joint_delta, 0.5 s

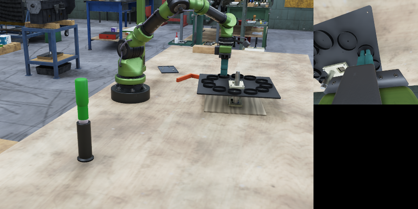R joints 28 48 75 104 -73 81 -145, 375 168 107, 0 0 -100, -8 100 0, 5. Camera 563 -1418 504, -28 90 -33, 95 30 1

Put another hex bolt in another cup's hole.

R496502496493499502496495
